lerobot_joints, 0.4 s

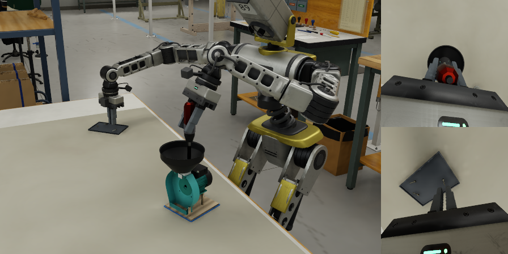R joints 37 82 -46 79 86 -80 -13, 373 -564 50, 0 0 -100, -12 99 0, 8. L joints 91 31 -68 93 71 -92 43, 552 109 281, 47 -12 -87, -26 -97 -1, 30. Torso joints 352. Base. Camera 1278 920 724, -62 -68 -38, -74 67 1
{"right_j1.pos": 37.0, "right_j2.pos": 82.3, "right_j3.pos": -46.4, "right_j4.pos": 78.6, "right_j5.pos": 85.7, "right_j6.pos": -79.6, "right_j7.pos": -12.6, "right_grip.pos": 7, "left_j1.pos": 90.6, "left_j2.pos": 31.4, "left_j3.pos": -68.3, "left_j4.pos": 93.5, "left_j5.pos": 70.7, "left_j6.pos": -91.6, "left_j7.pos": 43.2, "left_grip.pos": 27, "t1.pos": 352.2, "forward.pos": 0.0, "left.pos": 0.0, "turn_left.pos": 0.0}

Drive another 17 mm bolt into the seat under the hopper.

{"right_j1.pos": 35.1, "right_j2.pos": 80.4, "right_j3.pos": -47.4, "right_j4.pos": 76.6, "right_j5.pos": 85.0, "right_j6.pos": -76.5, "right_j7.pos": -12.5, "right_grip.pos": 8, "left_j1.pos": 89.8, "left_j2.pos": 31.7, "left_j3.pos": -68.5, "left_j4.pos": 94.3, "left_j5.pos": 70.2, "left_j6.pos": -91.1, "left_j7.pos": 43.6, "left_grip.pos": 0, "t1.pos": 352.3, "forward.pos": -0.2, "left.pos": 0.0, "turn_left.pos": 0.0}
